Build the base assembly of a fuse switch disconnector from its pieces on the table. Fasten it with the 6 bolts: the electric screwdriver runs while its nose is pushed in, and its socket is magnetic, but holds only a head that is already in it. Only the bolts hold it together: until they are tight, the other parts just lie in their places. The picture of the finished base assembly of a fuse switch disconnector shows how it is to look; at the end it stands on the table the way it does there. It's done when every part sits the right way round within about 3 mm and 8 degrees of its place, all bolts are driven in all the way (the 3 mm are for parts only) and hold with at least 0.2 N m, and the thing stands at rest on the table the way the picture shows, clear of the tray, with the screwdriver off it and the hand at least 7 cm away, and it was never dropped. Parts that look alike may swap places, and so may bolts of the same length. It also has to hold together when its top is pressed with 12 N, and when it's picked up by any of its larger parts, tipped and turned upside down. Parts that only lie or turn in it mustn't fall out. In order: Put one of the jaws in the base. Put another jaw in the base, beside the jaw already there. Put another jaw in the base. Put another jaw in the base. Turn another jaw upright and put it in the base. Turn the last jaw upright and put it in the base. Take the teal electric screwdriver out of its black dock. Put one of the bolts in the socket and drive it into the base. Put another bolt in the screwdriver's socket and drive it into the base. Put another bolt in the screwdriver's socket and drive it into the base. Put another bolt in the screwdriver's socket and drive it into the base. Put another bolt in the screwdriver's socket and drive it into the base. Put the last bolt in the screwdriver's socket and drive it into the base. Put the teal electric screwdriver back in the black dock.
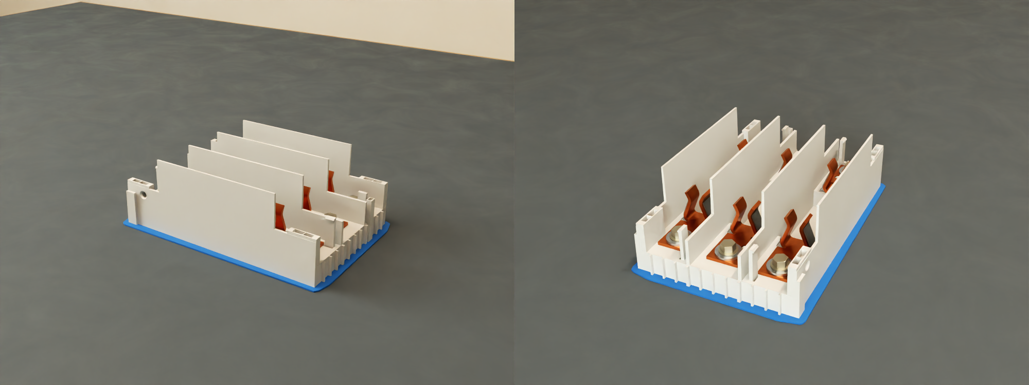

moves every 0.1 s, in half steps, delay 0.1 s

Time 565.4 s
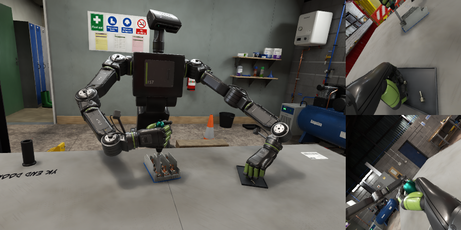C514 R499555435557491582581486442000t535564603i520537568m506537568r491532563l478531561e408542466 L585606432500600501588500547000t518463604i519445605m507456571r491460563l479461557e578535504

Ri502509489 Lt500497499i500503500m500500497r500500497
Lm500500497r500499497l500500498
Lt500496499i500504499m500500497l500500498
Lm500500497r500499497
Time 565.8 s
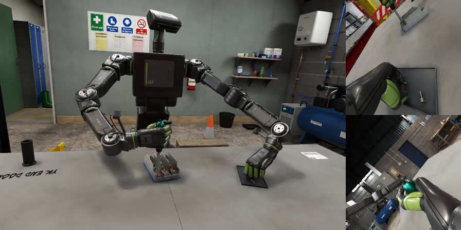C514 R499555435557491582581486442000t535564603i520537568m506537568r491532563l478531561e408542466 L585606432500600501588500547000t518462604i519446606m507456567r490460560l479461554e578535504

Ri501509489 Li501504499m500500497l500499499
Lm500499498r500499498l500499499
Rm500507487 Lm500499498
Rr498511490 Lt500495498r499499499l500499499
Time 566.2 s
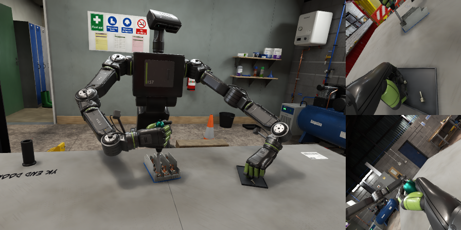C514 R499555435557491582581486442000t535564603i520537568m506537568r491532563l478531561e408542466 L585606432500600501588500547000t518462605i520446606m507456563r490458557l479460552e578535504

Li500504498r499499499
Ri500509490l499510486 Ll500499499
hold
Rm499508487 Ll500499500
